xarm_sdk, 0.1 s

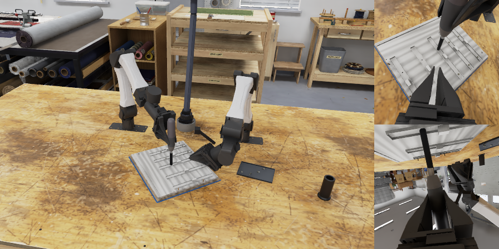R 362 -1 138, 67 68 -30, -71 70 0, 31. L 377 88 85, -12 -71 -69, -99 15 1, 10. Camera 1373 222 798, -86 -14 -49, -17 99 2
right.set_servo_cartesian([362.0, -0.5, 138.2, -179.9, 72.8, -134.6])
right.set_gripper_position(351)
left.set_servo_cartesian([377.4, 88.0, 84.6, 179.3, -46.2, -98.3])
left.set_gripper_position(115)

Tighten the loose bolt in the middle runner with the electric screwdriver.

right.set_servo_cartesian([362.0, -0.7, 135.5, -179.8, 72.8, -134.6])
right.set_gripper_position(301)
left.set_servo_cartesian([383.3, 116.3, 80.2, 179.3, -42.1, -94.9])
